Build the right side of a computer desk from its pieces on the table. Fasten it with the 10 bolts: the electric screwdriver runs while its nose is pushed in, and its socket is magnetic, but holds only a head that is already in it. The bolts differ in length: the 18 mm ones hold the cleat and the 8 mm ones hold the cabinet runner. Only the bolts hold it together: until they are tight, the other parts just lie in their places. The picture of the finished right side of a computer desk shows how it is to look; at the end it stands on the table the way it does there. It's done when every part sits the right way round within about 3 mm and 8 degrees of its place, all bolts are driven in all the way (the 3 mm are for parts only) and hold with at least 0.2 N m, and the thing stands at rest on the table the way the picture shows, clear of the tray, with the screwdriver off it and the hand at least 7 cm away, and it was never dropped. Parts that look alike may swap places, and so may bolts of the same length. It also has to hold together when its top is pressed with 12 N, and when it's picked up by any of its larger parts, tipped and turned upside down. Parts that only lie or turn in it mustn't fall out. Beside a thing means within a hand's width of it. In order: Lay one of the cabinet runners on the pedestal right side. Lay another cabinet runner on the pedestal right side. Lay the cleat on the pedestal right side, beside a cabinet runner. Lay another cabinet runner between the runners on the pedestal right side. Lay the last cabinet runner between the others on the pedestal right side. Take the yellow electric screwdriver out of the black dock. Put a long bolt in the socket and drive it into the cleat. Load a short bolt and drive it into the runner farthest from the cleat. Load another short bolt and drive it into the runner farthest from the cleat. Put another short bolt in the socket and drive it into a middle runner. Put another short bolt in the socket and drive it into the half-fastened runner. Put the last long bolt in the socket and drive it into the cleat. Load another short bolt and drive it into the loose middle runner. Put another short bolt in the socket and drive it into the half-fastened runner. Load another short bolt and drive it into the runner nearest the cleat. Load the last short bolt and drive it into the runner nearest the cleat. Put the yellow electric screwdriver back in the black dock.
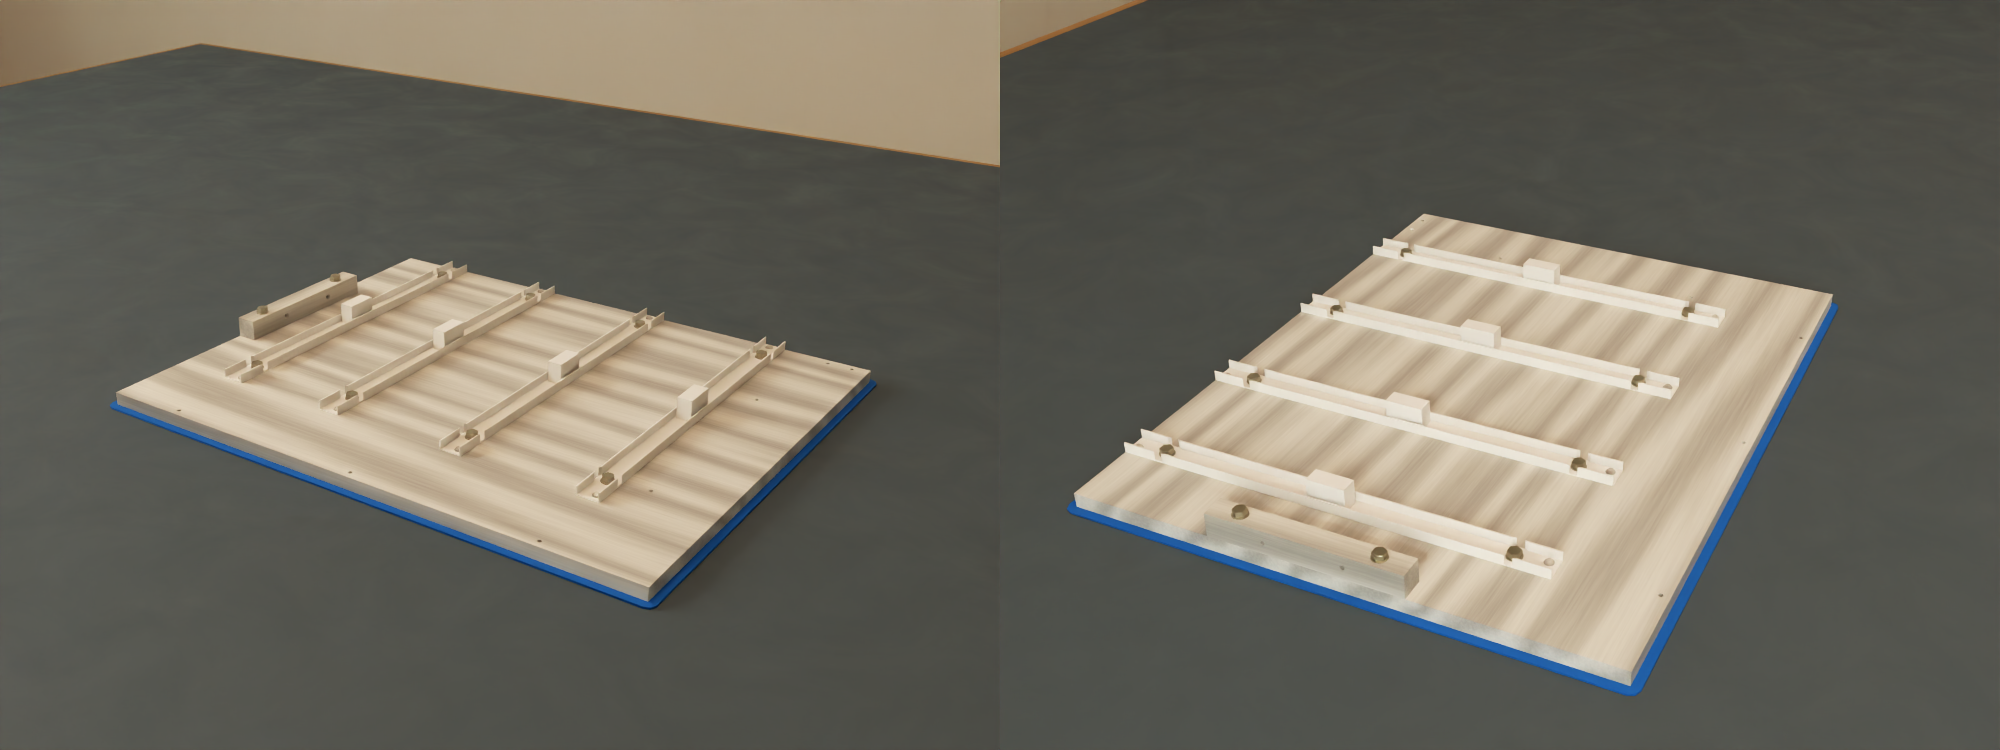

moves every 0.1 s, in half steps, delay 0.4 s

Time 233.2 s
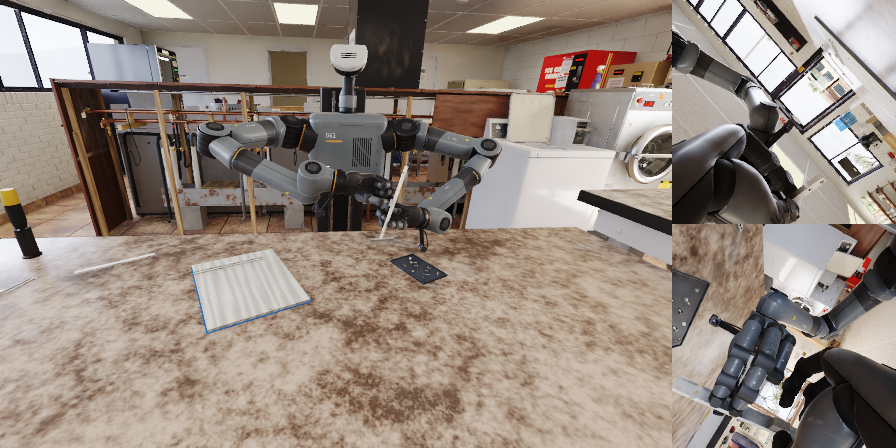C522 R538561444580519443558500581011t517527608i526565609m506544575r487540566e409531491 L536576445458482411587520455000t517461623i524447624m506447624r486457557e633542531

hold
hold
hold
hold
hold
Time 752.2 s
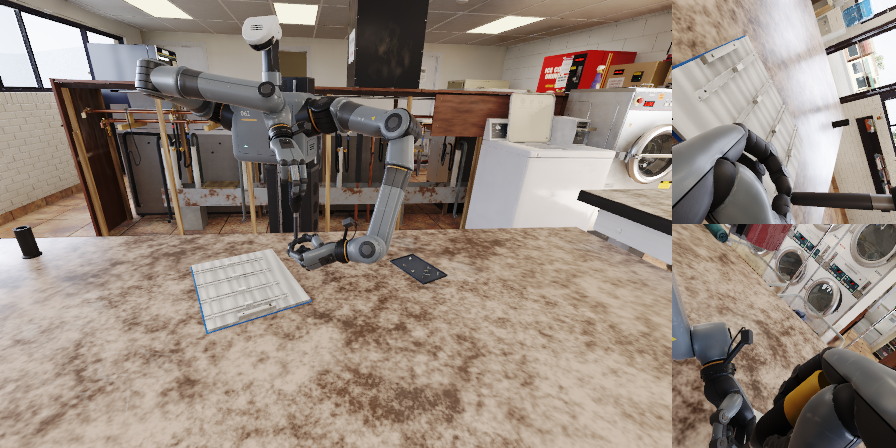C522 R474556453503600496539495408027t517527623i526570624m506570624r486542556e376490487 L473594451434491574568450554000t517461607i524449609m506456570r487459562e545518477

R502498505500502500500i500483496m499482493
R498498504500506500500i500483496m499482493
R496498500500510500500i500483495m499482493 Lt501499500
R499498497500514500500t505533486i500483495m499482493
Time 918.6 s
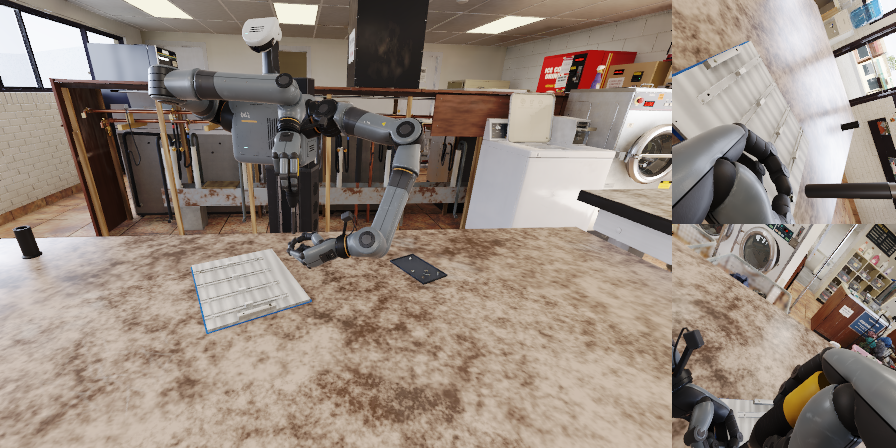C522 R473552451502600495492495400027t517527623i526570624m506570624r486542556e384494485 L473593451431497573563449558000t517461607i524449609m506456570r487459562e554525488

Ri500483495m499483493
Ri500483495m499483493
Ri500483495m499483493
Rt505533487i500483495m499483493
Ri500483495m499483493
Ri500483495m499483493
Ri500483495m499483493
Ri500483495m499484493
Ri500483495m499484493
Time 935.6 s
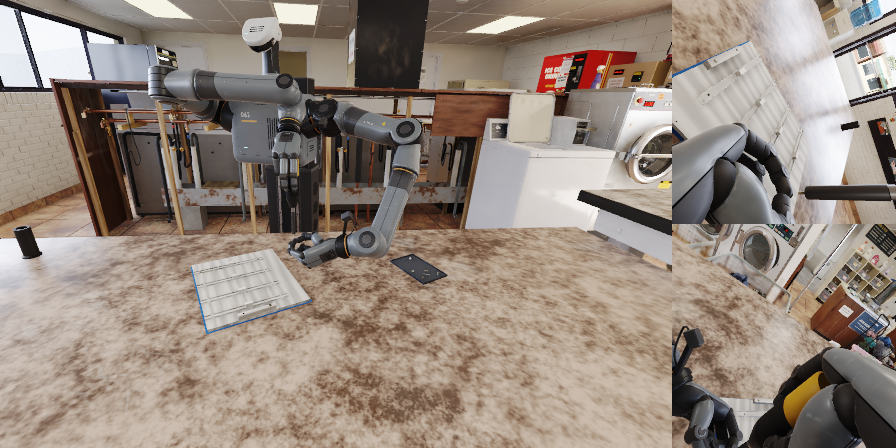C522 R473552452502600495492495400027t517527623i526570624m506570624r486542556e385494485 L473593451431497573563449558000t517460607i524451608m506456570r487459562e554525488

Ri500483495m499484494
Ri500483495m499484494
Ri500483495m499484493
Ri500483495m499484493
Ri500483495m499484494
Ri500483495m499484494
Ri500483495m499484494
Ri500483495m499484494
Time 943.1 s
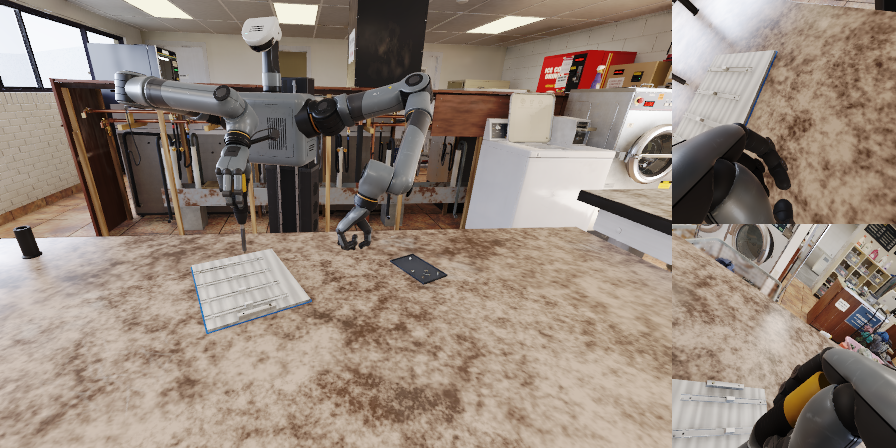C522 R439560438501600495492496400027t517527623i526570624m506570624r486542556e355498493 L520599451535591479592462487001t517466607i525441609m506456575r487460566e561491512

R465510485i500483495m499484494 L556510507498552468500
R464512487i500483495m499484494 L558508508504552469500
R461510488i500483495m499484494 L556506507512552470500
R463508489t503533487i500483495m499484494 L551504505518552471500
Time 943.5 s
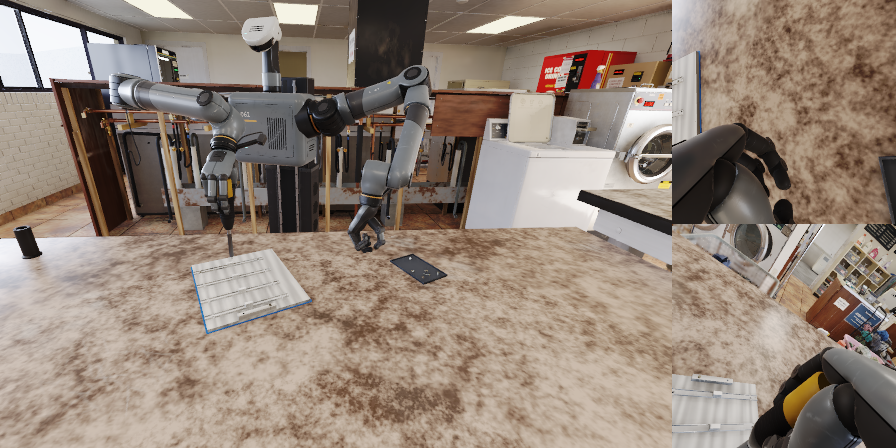C522 R431563435502600495492495400027t518527623i526570625m506569624r486542556e350499495 L532601452541577451571439465001t517466607i525441609m506456575r487460566e561488516

R469508490i500483495m499484493 L548504506524550474500
R472512489i500483495m499484493 L547504505529548476500
R476516490t504533487i500483495m499483493 L546504502533548478500
R479518492i500483495m499483493 L542502500536546482500
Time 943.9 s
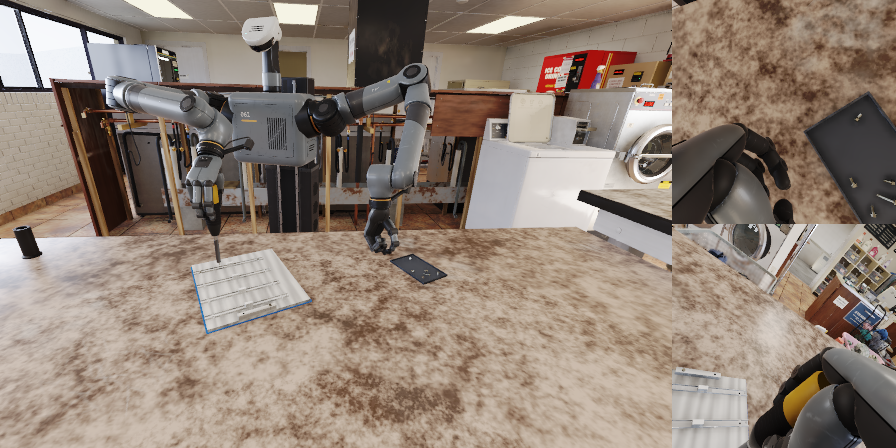C522 R424565432502600495492496400027t517527623i526570625m506569624r486542556e346500498 L543602453536571439540429442001t517466607i525441609m506456575r487460566e561487517

R485518495i500483495m499483493 L541500502539542483500
R490520497i500483495m499484493 L543502503543540485500
R497520501t505533487i500483495m499484493 L540504500546540487500
R502518501i500483495m499483493 L537510498545538489500
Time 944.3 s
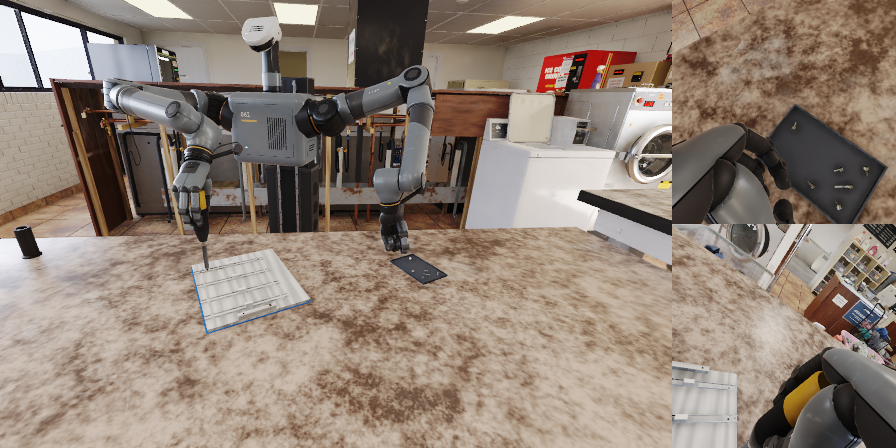C522 R417569429502600495492495400027t517527623i526570625m506570624r486542556e342502500 L555604454525579444496443418001t517466607i525441609m506456575r487460566e561490513

R502514501i500483495m499484493 L533524496543532490500
R500512500i500483495m499484494 L526536497535524492500e493546454
R499508502i500483495m499484494e498512499 L513538500520512496500
R497504501i500483495m499484494 L504530502
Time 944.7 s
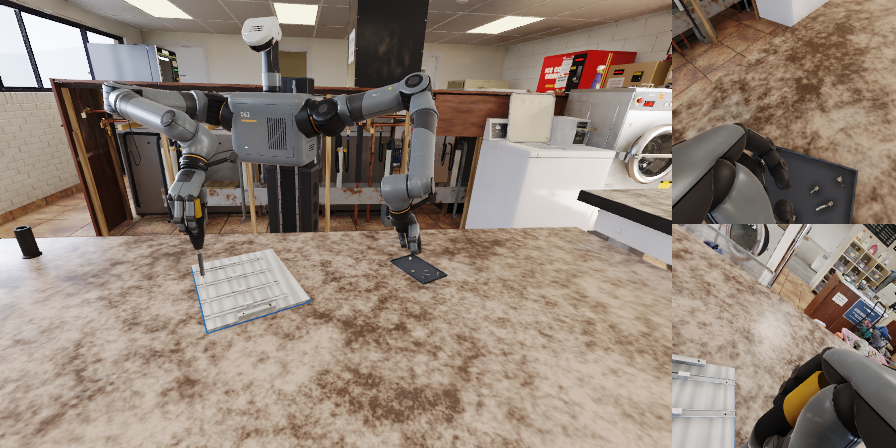C522 R416574429502600495492495400027t517527623i526570625m506570624r486542556e342505500 L564605455519592467464475410001t517466607i525441609m506456575r487460566e561497507

Ri500483495m499484493 L498516504
Ri500483495m499484493 L499504502
R501496503i500483495m499484493
Ri500483495m499484494
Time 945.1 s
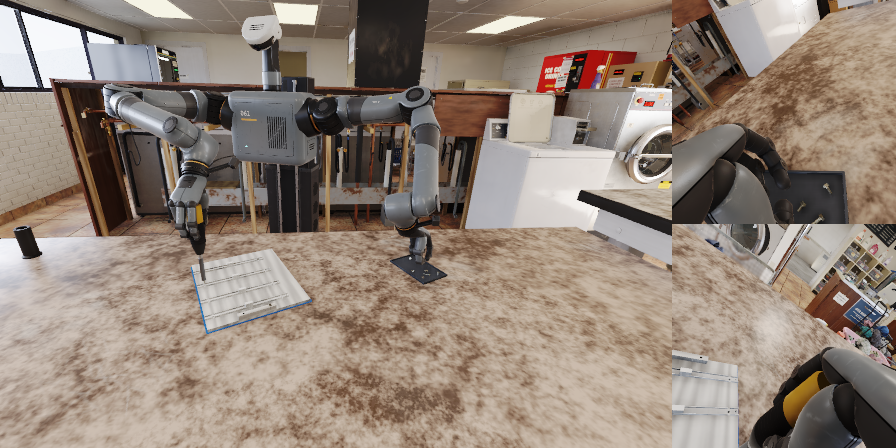C522 R416577429502600495492496400027t517527623i526570625m506570624r486542556e342507500 L568612455519597484451496413001t517466607i525441609m506456575r487460566e560505499

Ri500483495m499484494
Ri500483495m499484494
Rt504533487i500483495m499484494
Ri500483495m499484493
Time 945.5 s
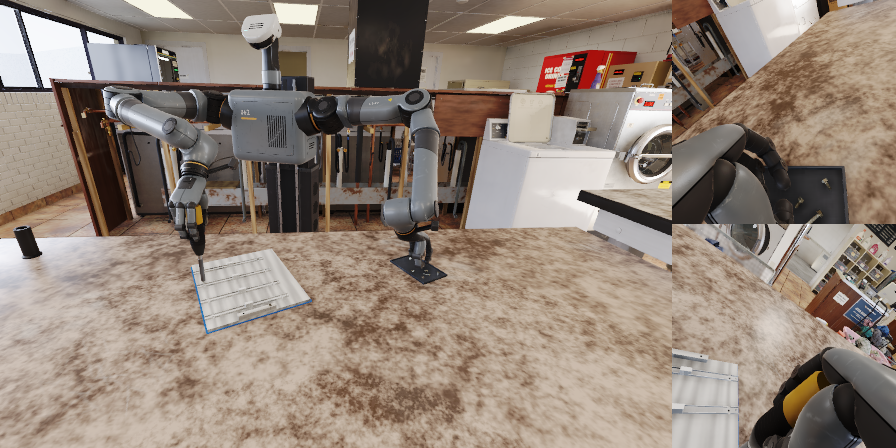C522 R415577429502600495492495400027t517527623i526570625m506569624r486542556e342507500 L568613455519597484451495413001t517466607i525441609m506456575r487460566e560505499

Ri500483495m499484493
Ri500483495m499484493
Ri500483495m499484494
Ri500483495m499484494
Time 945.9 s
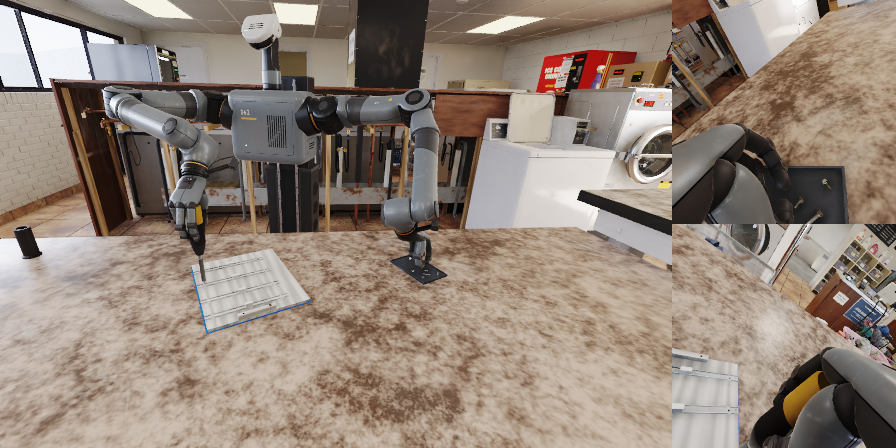C522 R415577429502600495492495400027t517527623i526570625m506570624r486542556e342507500 L568613455519597484451495413001t517466607i525441609m506456575r487460566e560505499

Ri500483495m499484494
Ri500483495m499484494
Ri500483495m499484493
Ri500483495m499484493
Ri500483495m499484494
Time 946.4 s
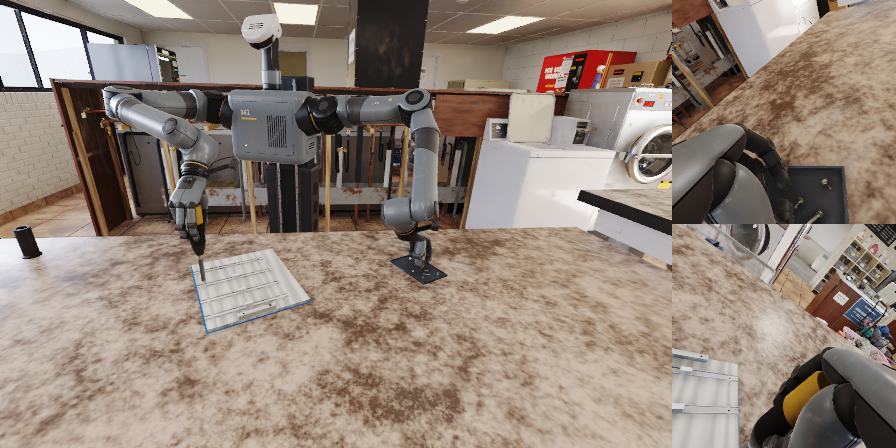C522 R415577429502600495492495400027t517527623i526570625m506570624r486542556e342507500 L568613455520597484451495413001t517466607i525441609m506456575r487460566e560505499

Ri500483495m499484494
Ri500483495m499484494
Ri500483495m499484493
Ri500483495m499484493
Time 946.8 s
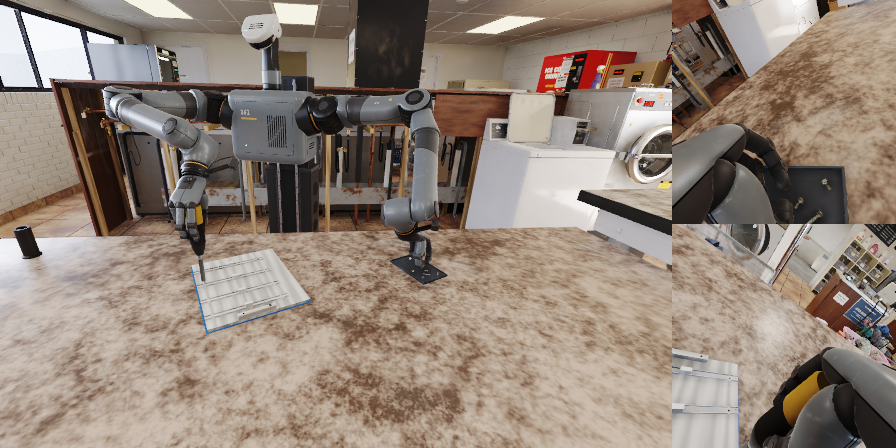C522 R415577429502600495492495400027t517527623i526570625m506569624r486542556e342507500 L568613455520597484451495413001t517466607i525441609m506456575r487460566e560505499

Ri500483495m499484494
Ri500483495m499484494
Ri500483495m499484494
Ri500483495m499484494
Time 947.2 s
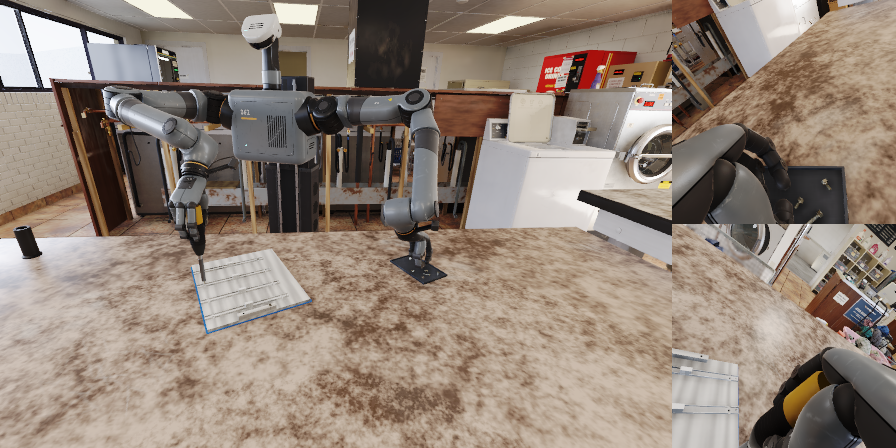C522 R415577429502600495492495400027t517527623i526570625m506569624r486542556e342507500 L568613455519597484451495413001t517466607i525441609m506456575r487460566e560505499

Ri500483495m499484493
Ri500483495m499484493
Ri500483495m499484493
Ri500483495m499484494
Ri500483495m499484494
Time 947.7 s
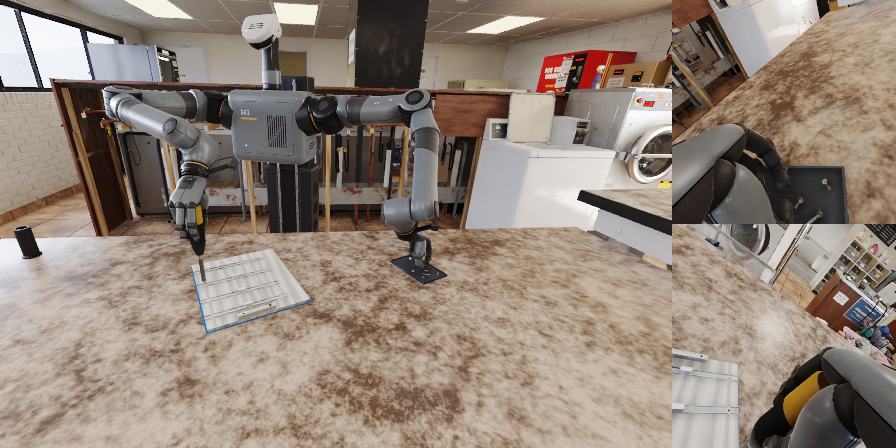C522 R415577429502600495492495400027t517527623i526570625m506570624r486542556e342507500 L568613455519597484451495413001t517466607i525441609m506456575r487460566e560505499

Ri500483495m499484494
Ri500483495m499484494
Ri500483495m499484494
Ri500483495m499484493
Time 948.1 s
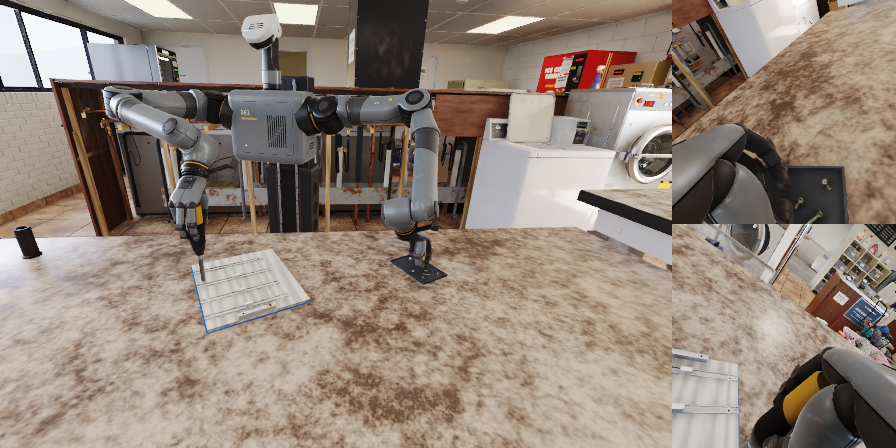C522 R415577429502600495492495400027t517527623i526570625m506569624r486542556e342507500 L568613455519597484451495413001t517466607i525441609m506456575r487460566e560505499

Ri500483495m499484493
Ri500483495m499484493
Ri500483495m499484494
Ri500483495m499484494
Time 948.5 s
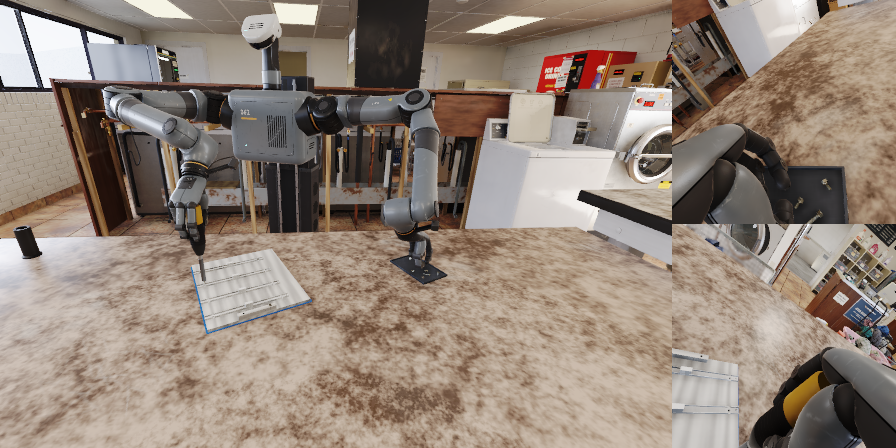C522 R415577429502600495492495400027t517527623i526570625m506570624r486542556e342507500 L568613455519597484451495413001t517466607i525441609m506456575r487460566e560505499

Ri500483495m499484494
Ri500483495m499484494
Ri500483495m499484494
Ri500483495m499484493
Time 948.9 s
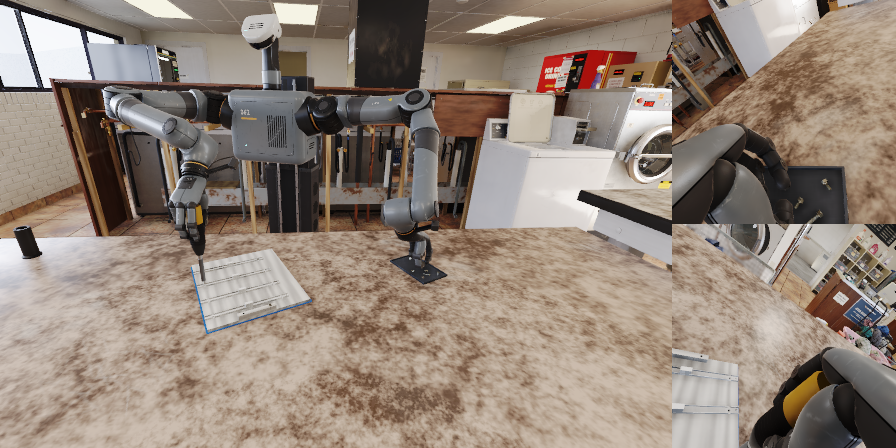C522 R415577429502600495492495400027t517527623i526570625m506570624r486542556e342507500 L568613455519597484451495413001t517466607i525441609m506456575r487460566e560505499

Ri500483495m499484493
Ri500483495m499484493
Ri500483495m499484494
Ri500483495m499484494
Ri500483495m499484494
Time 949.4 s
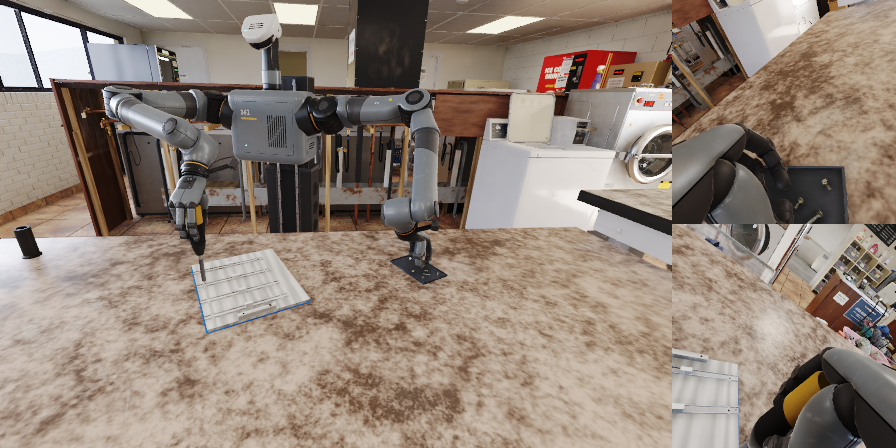C522 R415577429502600495492495400027t517527623i526570625m506570624r486542556e342507500 L568613455519597484451495413001t517466607i525441609m506456575r487460566e560505499

Ri500483495m499484494
Ri500483495m499484494
Ri500483495m499484494
Ri500483495m499484493
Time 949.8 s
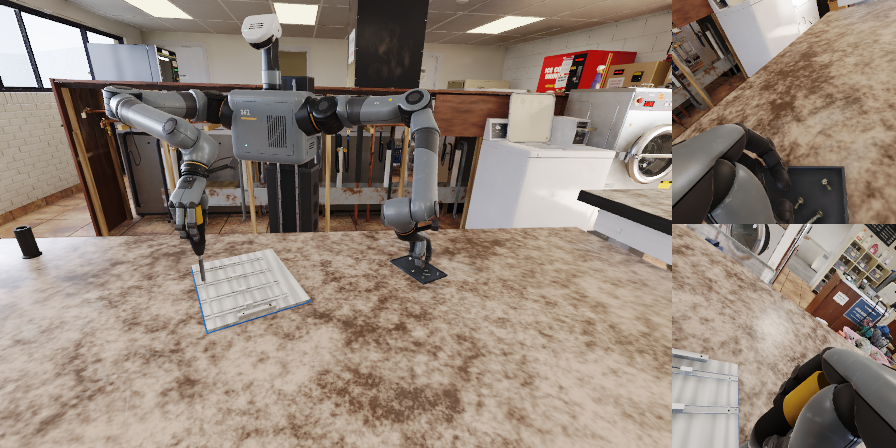C522 R415577429502600495492495400027t517527623i526570625m506570624r486542556e342507500 L568613455519597484451495413001t517466607i525441609m506456575r487460566e560505499

Ri500483495m499484493
Ri500483495m499484493
Ri500483495m499484494
Ri500483495m499484494
Ri500483495m499484494
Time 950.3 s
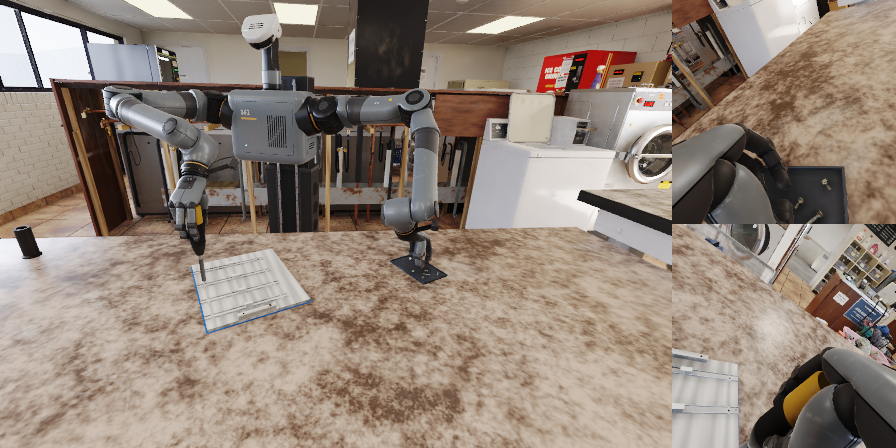C522 R415577429502600495492495400027t517527623i526570625m506570624r486542556e342507500 L568613455519597484451495413001t517466607i525441609m506456575r487460566e560505499

Ri500483495m499484494
Ri500483495m499484494
Rt503533487i500483495m499484494
Ri500483495m499484493
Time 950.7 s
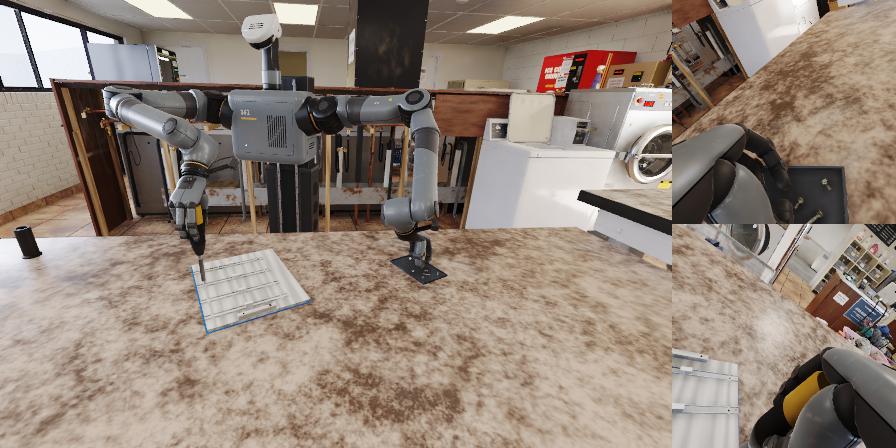C522 R415577429502600495492495400027t517527623i526570625m506570624r486542556e342507500 L568613455519597484451495413001t517466607i525441609m506456575r487460566e560505499

Ri500483495m499484493
Rt505533487i500483495m499483493
Ri500483495m499483493
Ri500483495m499483493
